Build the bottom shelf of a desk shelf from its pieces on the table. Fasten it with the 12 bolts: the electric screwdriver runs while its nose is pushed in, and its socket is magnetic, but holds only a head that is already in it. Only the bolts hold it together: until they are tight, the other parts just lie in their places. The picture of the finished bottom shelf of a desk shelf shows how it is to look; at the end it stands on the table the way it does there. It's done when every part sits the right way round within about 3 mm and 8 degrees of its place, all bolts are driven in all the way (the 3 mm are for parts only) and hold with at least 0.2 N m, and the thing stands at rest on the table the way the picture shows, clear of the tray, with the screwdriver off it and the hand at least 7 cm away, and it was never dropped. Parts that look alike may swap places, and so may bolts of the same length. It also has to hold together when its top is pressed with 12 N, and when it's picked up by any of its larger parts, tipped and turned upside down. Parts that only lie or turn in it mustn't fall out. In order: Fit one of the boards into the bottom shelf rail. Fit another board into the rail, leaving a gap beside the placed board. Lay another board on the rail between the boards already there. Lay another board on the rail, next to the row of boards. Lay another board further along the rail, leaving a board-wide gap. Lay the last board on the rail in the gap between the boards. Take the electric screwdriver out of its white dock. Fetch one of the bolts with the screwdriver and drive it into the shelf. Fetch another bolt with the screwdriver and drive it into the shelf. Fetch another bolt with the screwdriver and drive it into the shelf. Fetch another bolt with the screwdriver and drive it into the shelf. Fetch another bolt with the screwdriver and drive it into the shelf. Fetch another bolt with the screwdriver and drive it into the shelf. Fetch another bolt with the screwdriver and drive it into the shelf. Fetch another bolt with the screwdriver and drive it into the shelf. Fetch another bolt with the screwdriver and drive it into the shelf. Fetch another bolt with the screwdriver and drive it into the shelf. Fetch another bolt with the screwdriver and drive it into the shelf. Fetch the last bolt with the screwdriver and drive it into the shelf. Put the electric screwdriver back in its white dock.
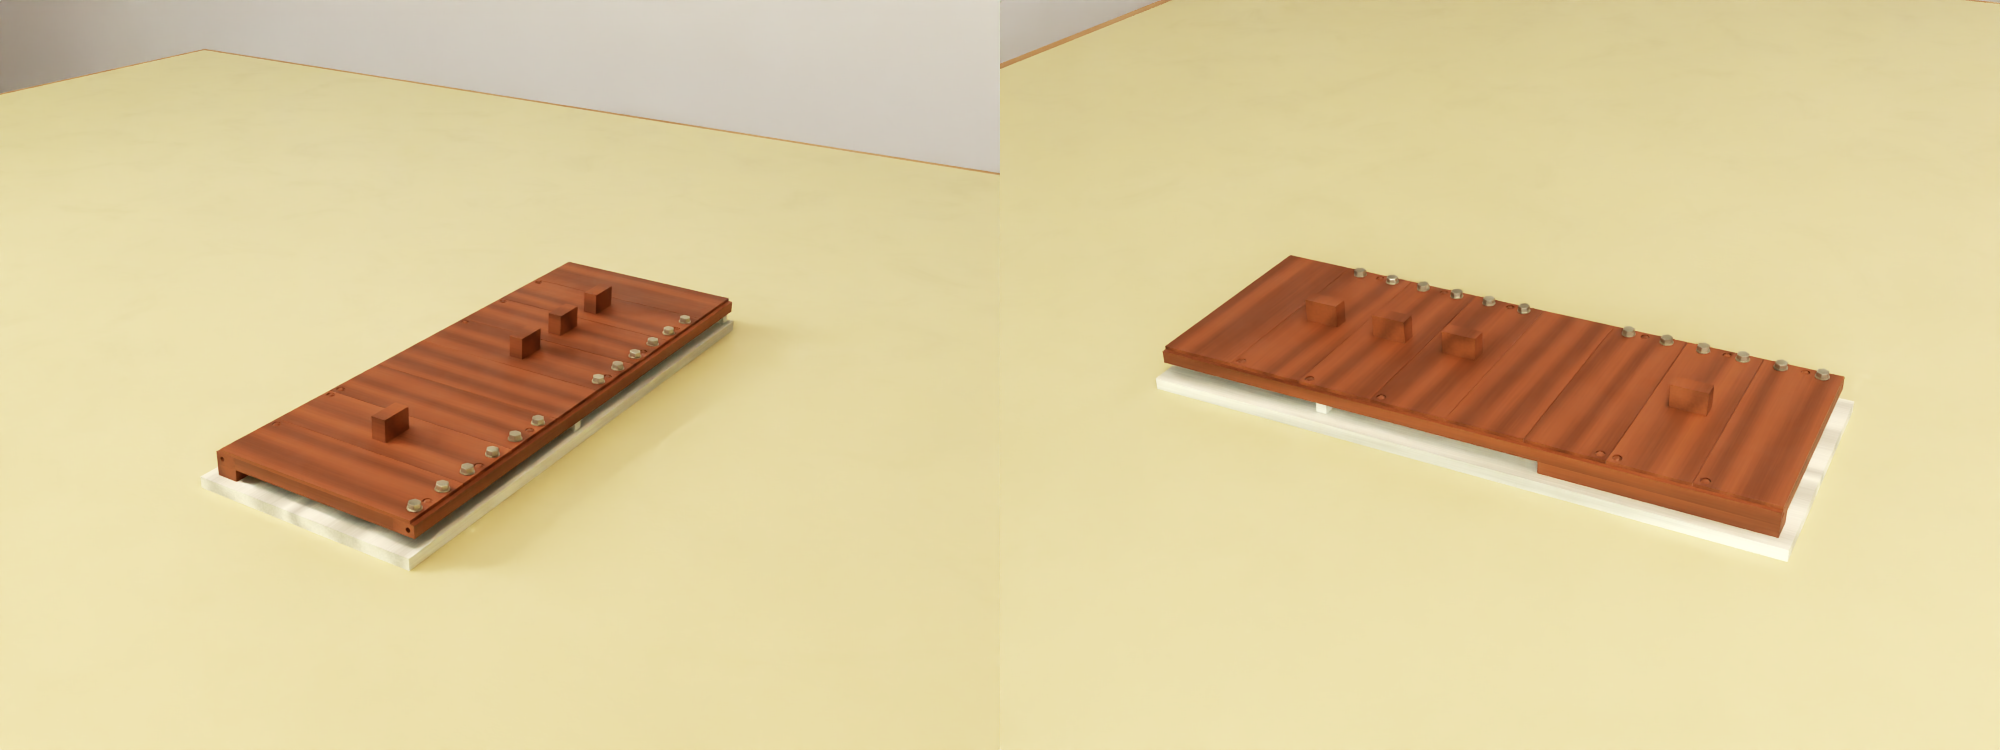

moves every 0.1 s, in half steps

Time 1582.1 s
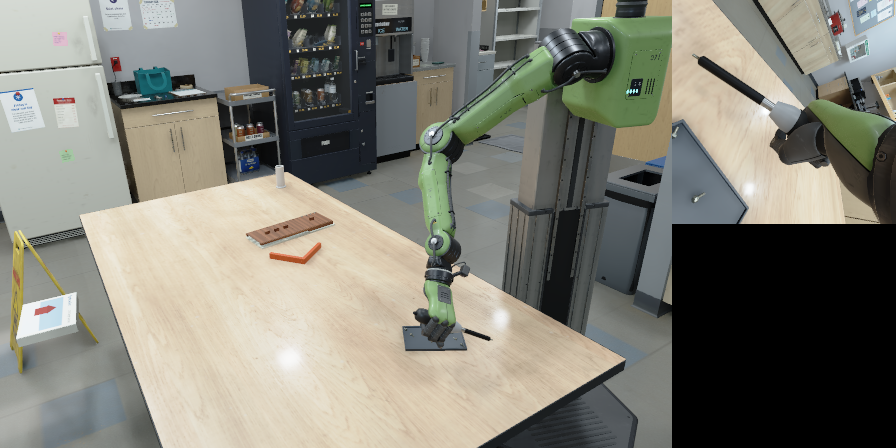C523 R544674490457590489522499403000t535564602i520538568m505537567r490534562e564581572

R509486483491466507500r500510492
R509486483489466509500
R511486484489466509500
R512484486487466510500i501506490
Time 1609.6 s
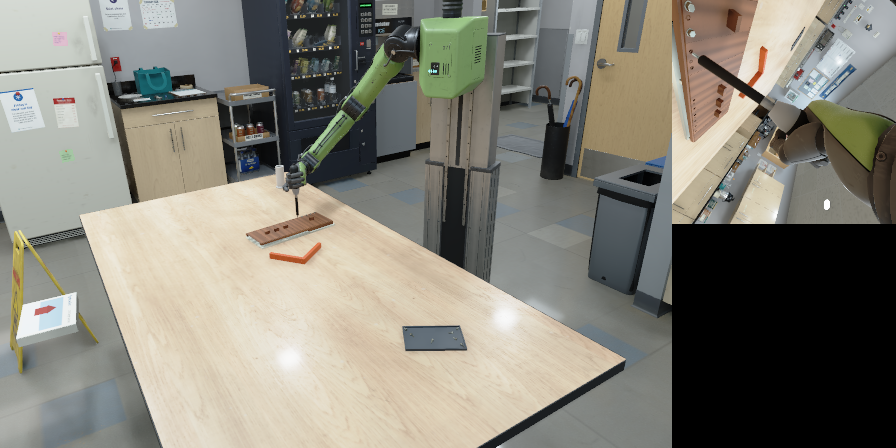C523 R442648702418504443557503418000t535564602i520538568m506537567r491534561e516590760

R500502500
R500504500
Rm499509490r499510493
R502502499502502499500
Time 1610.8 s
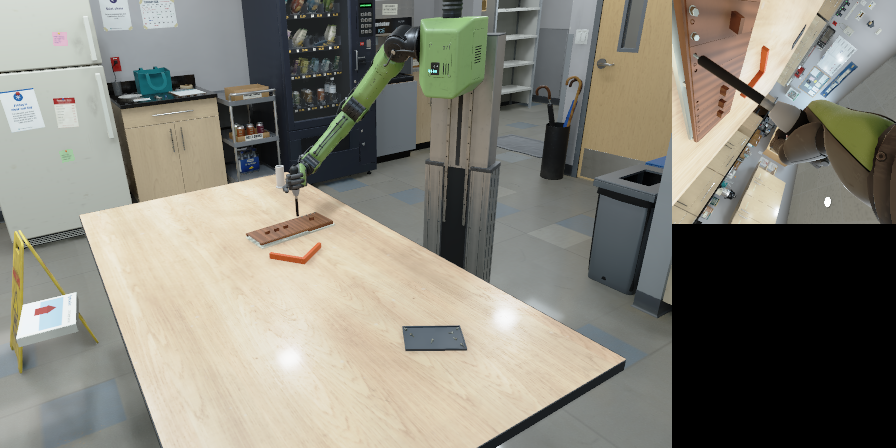C523 R442649702417504445555502417000t535564602i520538568m505537567r490534561e516591759

R502500499
R503502500500500500500r499510492
Rm500509491
hold
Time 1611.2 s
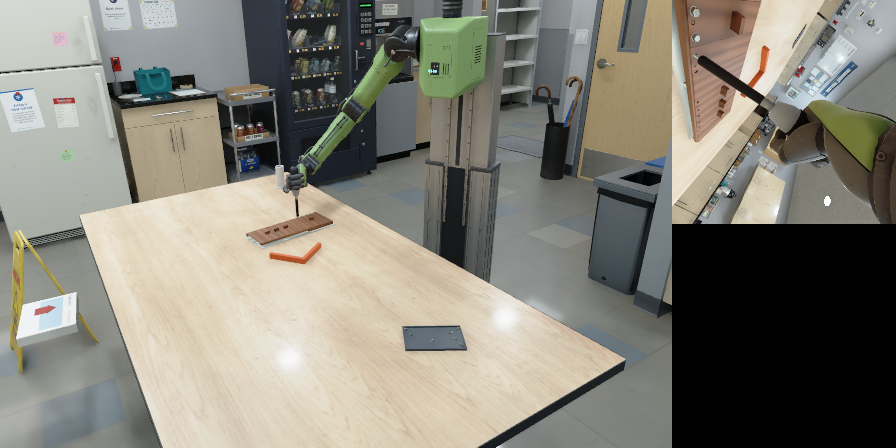C523 R442649702417503445555502417000t535564602i520538568m505537567r490534561e516591758

hold
Rr500510492
hold
hold
hold
Rm501509490
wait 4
Rm500509491r499510493
hold
hold
Rm499509490
hold
hold
hold
Rr498510492
hold
Ri501507491
hold
hold
Rr499510492
hold
hold
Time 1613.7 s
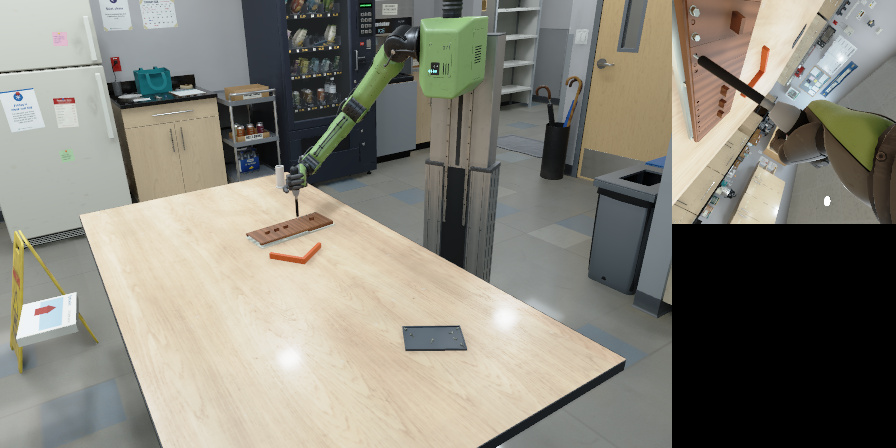C523 R442649702417503445555502417000t535564602i520538568m505537567r491534561e516591758

Rr500510492
Rm501509490
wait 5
Ri501506490m499509490
hold
hold
hold
Rr499510493
hold
hold
hold
Rr498510492
hold
Rm500509491
hold
hold
Rr499510492
hold
hold
hold
Rr500510492
hold
hold
hold
Rm501509490
hold
hold
hold
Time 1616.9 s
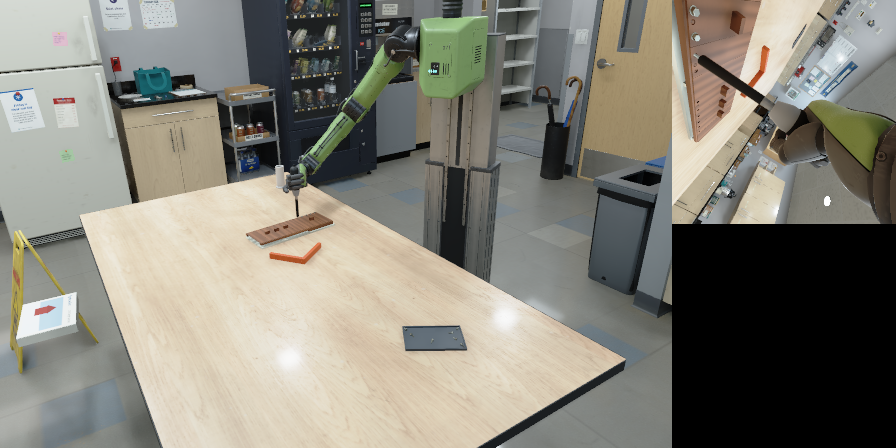C523 R442649702417503445555502417000t535564602i520538568m506537567r491534561e516591758

hold
Rm500509491
Rr499510493
Rm499509490
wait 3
Rr498510492
Ri500507490
R500500500
R500502500
R500502500502502499500
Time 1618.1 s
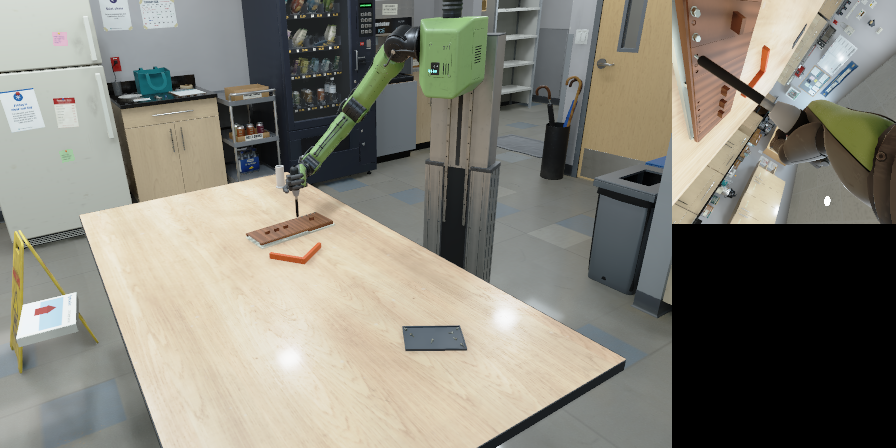C523 R442649702416503445555502416000t535564602i520538568m505537567r490534561e517591758

R500502500
R502502499r500510492
R503502498
hold
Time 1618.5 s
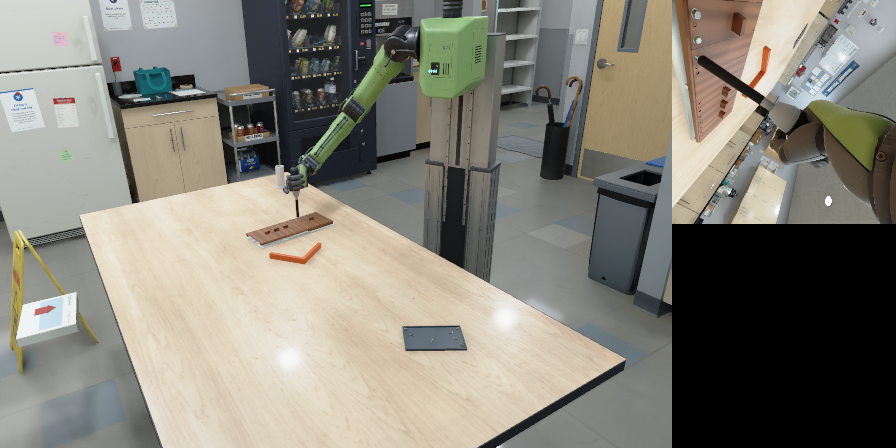C523 R442650702416504446554503416000t535564602i520538568m505537567r491534561e517591758

R503500500
R498500501i501507491
R493500501499502498500
R493500501m501509491
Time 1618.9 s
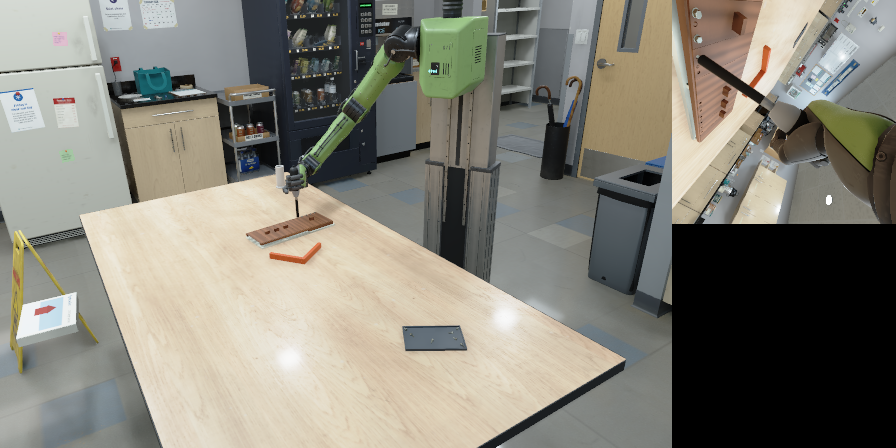C523 R441650702416504446554502416000t535564602i520538568m505537567r491534561e517591758

hold
R501498502
R508498504500498503500
hold
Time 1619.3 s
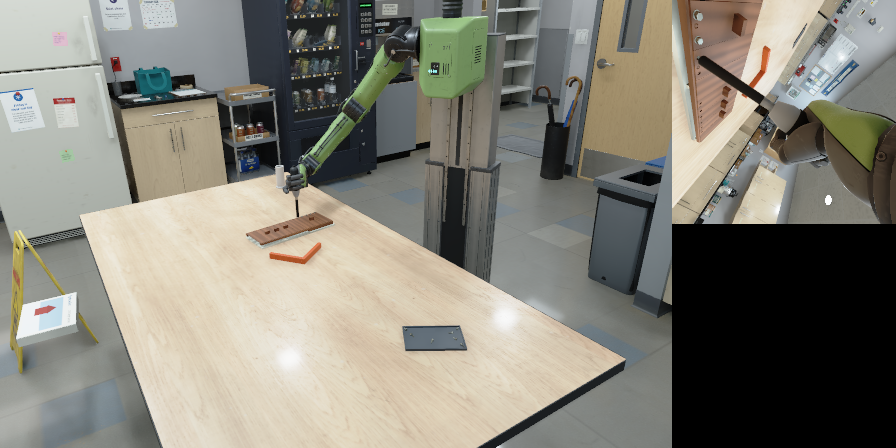C523 R442650702416504445555502416000t535564602i520538568m506537567r491534561e517591758

R506500501500500500500i501506490m500509490
R500500497
R495502491502502499500
R495502491
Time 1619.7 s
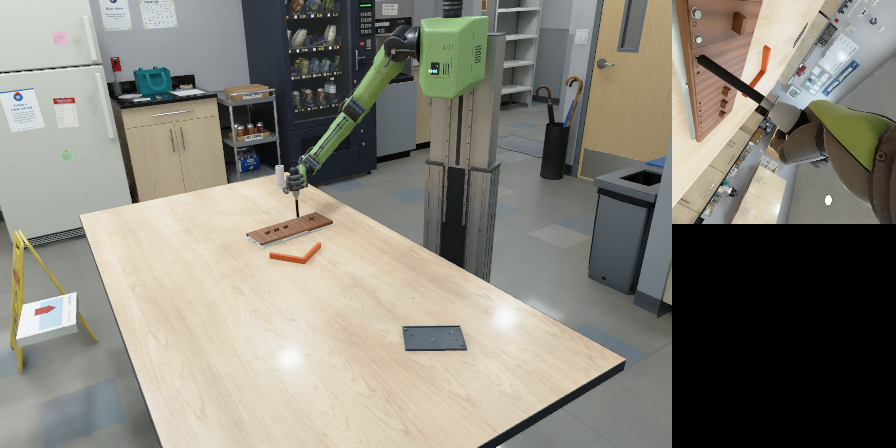C523 R442650701416504446554503416000t535564602i520538568m506537567r491534561e517591758

R498502494500502500500m499509490
R500500500
R501500504
R501500504
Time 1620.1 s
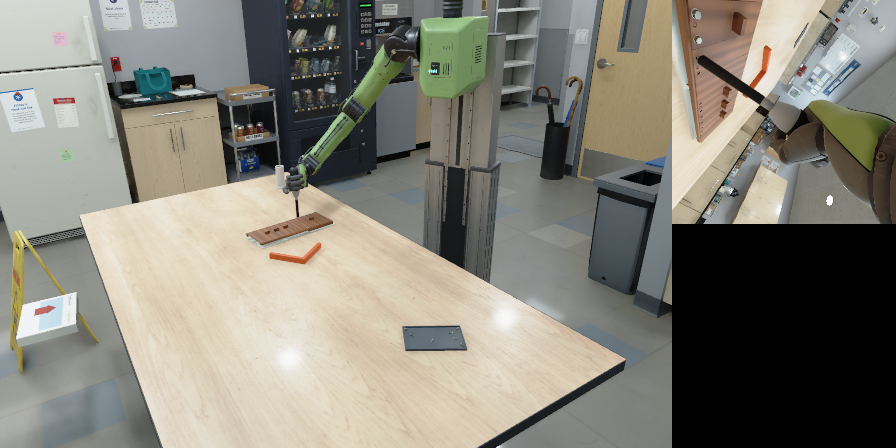C523 R442650702416505446554503416000t535564602i520538568m505537567r491534561e517591758

R501500502498500501500r499510493
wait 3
Rm500509491
Ri502507491
hold
hold
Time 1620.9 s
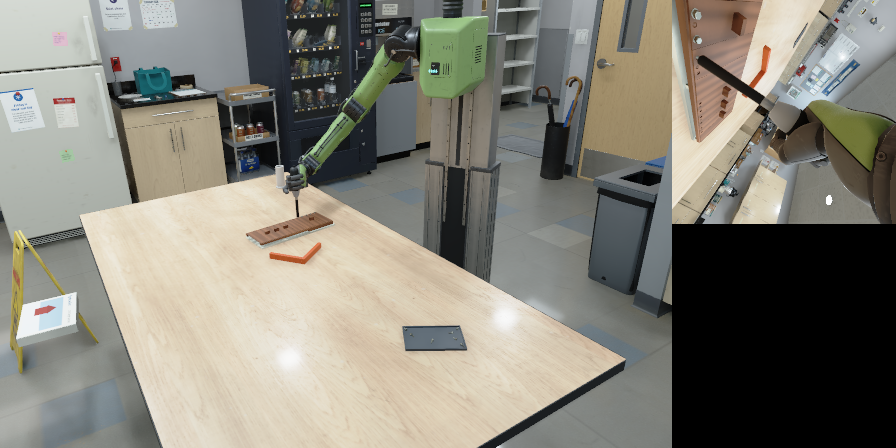C523 R442650702416504446554502416000t535564602i521538568m506537567r491534562e517591758

Rm501509490
hold
Rr499510492
Ri501506490
hold
hold
Rm500509490
Ri500507490
hold
Rm499509490
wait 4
Rr499509492
hold
Rm500509490
Ri501506490
hold
hold
Rm501509490
hold
hold
Rr499510492
Ri502507490
hold
hold
hold
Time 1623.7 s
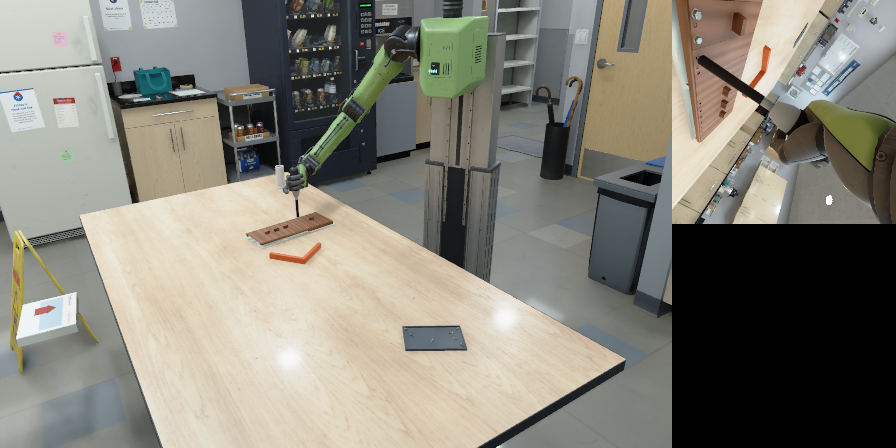C523 R442650702416504446554503416000t535564602i520538568m506537567r490534561e517591758

hold
Ri501507490m500509491
hold
hold
Rm499509490
hold
hold
hold
Ri500507491
hold
hold
hold
Rm500509491
Ri501507490r500510493
Rm501509491
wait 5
Ri502506490
Rr499510492
hold
hold
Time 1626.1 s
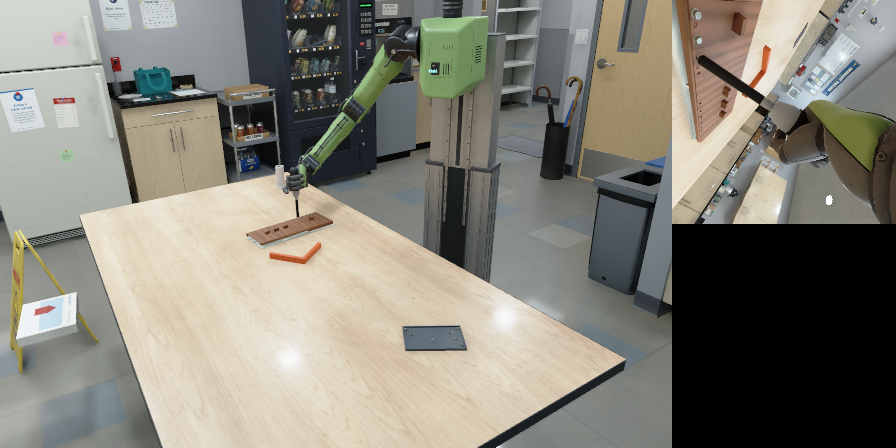C523 R442650702416504446554502416000t535564602i520538568m505537567r491534561e517591758

Rm499509490
Ri501507490
hold
hold
hold
hold
Ri500507490
hold
hold
Rm500509490
hold
hold
hold
Ri501507490m501509490
Rr499509492
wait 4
Ri502506490
hold
Rm500509490
hold
hold
Ri501507490
Rm499509490
R500502500r499510492
R500506500500502500500
R500506500500504500500
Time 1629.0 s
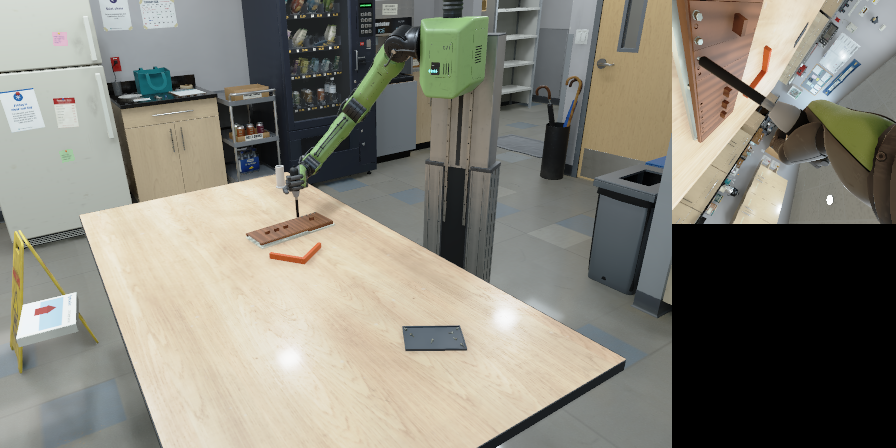C523 R442650702415505447553503415000t535564602i520538568m505537567r490534561e517592758

R498506501
R500506500498502501500i501507490
hold
hold
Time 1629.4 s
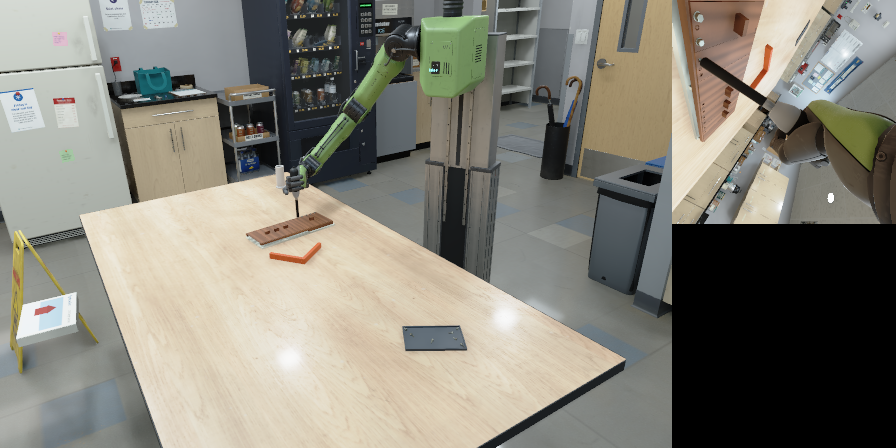C523 R441651702415505448552502415000t535564602i520538568m505537567r490534561e517592757

R500504500m501509491r499510493
hold
hold
R500504500
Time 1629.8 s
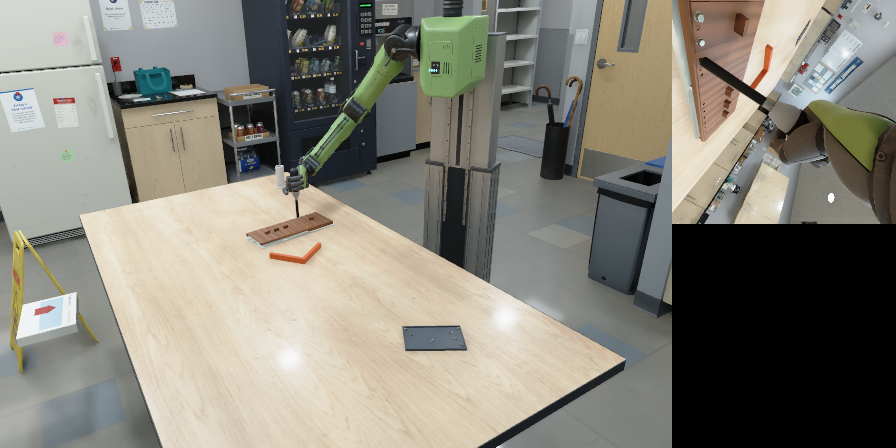C523 R441651702415505448552503415000t535564602i520538568m506537567r490534562e517592757

hold
hold
Ri500507491
hold
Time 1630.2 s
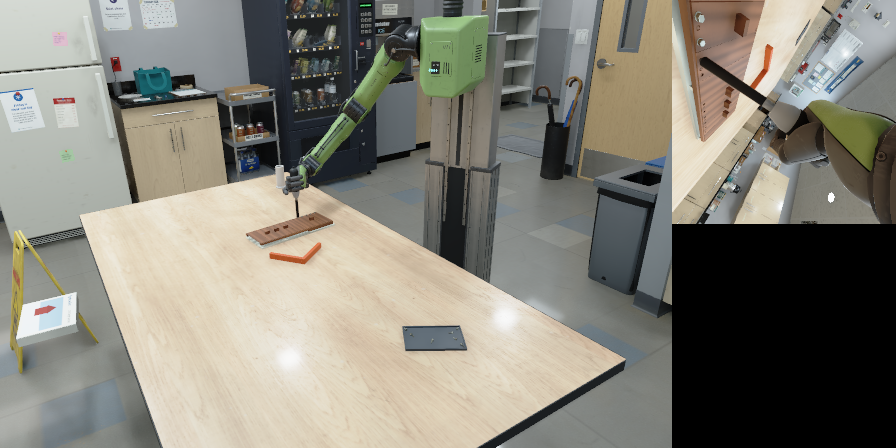C523 R441651702415505448552502415000t535564602i520538568m506537567r490534562e517592757

R500506500
hold
hold
Rm500508490
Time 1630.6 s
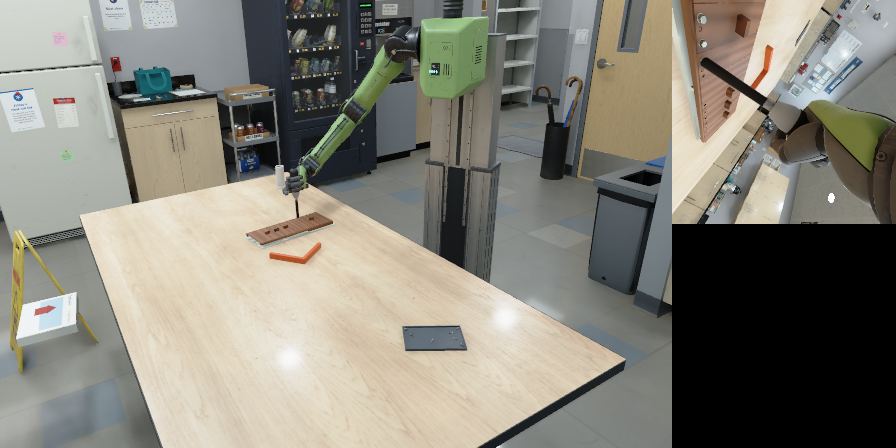C523 R441651702415505448552502415000t535564602i520538568m506537567r490534562e517592757

Ri501506490
R502504499500502503500r499510492
hold
hold
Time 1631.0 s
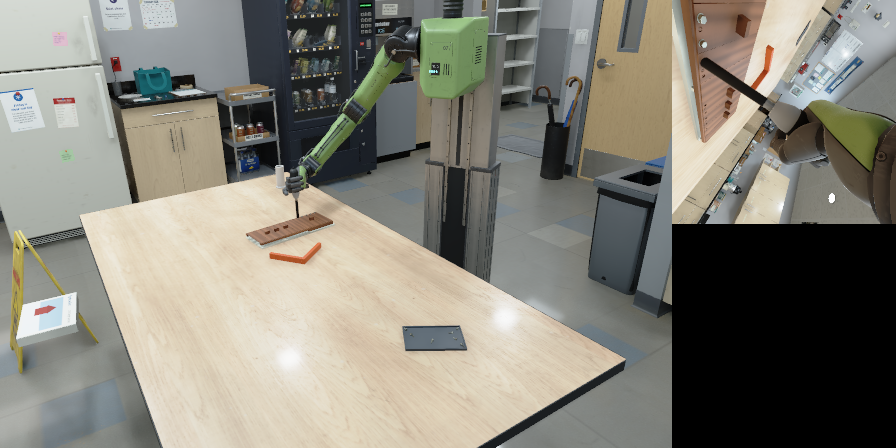C523 R441652702415505448552503415000t535564602i520538568m506537567r490534562e517592757

hold
hold
R501504502i502506490
hold
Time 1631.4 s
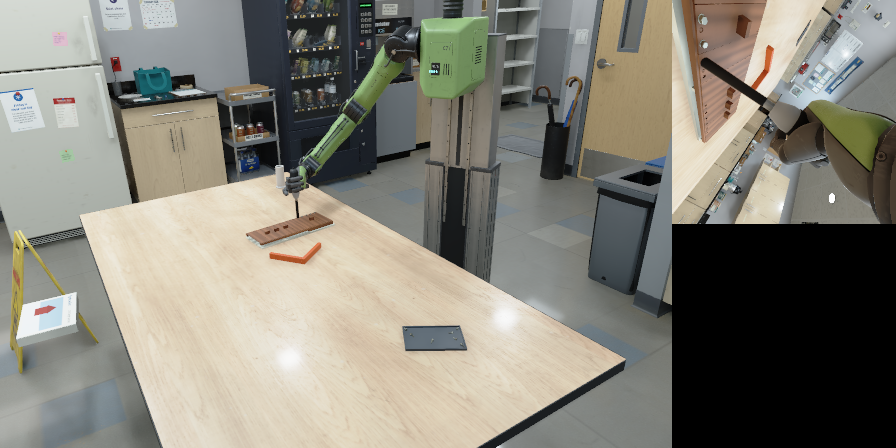C523 R441652702415505448552503415000t535564602i520538568m506537567r490534561e517592757

Rr500510492
Rm499509490
hold
hold
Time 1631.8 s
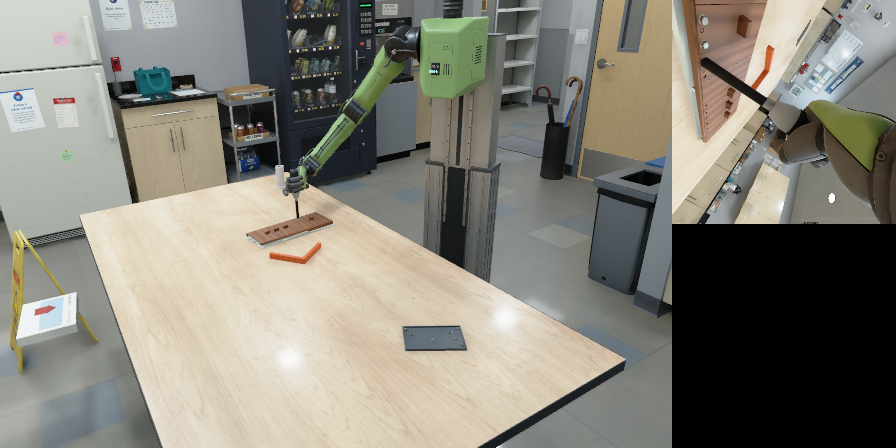C523 R441652702415505448552503415000t535564602i520538568m505537567r491534561e517593757

Ri501507490
Rm500508490
hold
hold
